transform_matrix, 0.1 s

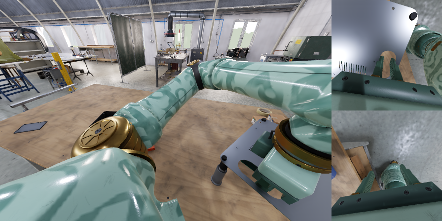R 423 -358 225, 0 0 -100, -64 -77 0, 72. L 363 113 304, 16 4 -99, -96 -25 -16, 19. Base. Head 69 33. Camera 130 83 556, 30 78 -55, 93 -36 0
right matrix: 0.765 -0.643 -0.001 0.423 -0.643 -0.765 0.003 -0.358 -0.003 -0.001 -1.000 0.225; gripper: 0.072
left matrix: 0.249 -0.956 0.156 0.363 -0.968 -0.246 0.042 0.113 -0.001 -0.162 -0.987 0.304; gripper: 0.019
base: 0.000 0.000 0.000
head: 1.206 0.583

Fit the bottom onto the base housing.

right matrix: 0.765 -0.643 -0.001 0.423 -0.643 -0.765 0.003 -0.358 -0.003 -0.002 -1.000 0.225
left matrix: 0.249 -0.953 0.172 0.364 -0.968 -0.245 0.046 0.113 -0.001 -0.178 -0.984 0.306; gripper: 0.040
base: -0.004 0.003 0.016
